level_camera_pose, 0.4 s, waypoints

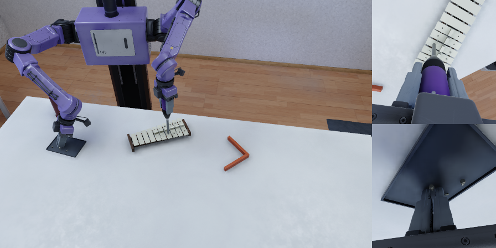R -566 1020 875, -40 89 -22, 48 0 -88, 7. L -88 844 915, -2 100 -1, -59 0 81, 37. Base. Camera 1040, -1 72 70, 100 1 0
R359755469460589478548500412007 L478711479498600499441500581037 B500500500

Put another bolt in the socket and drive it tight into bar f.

R359755469460589478548500412010 L477711479498600499441500581033
